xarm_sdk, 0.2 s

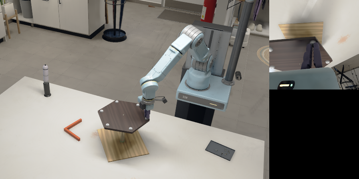R 579 -175 220, 4 5 -100, 65 76 7, 6. Base. Camera 1855 178 1266, -79 -27 -56, -36 93 6
arm.set_servo_cartesian([578.5, -174.9, 219.7, 176.3, -0.1, 139.5])
arm.set_gripper_position(69)
base.move(0.0, 0.0, 0.0)

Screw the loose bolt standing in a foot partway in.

arm.set_servo_cartesian([580.3, -175.5, 217.7, 176.4, -0.1, 112.9])
arm.set_gripper_position(4)
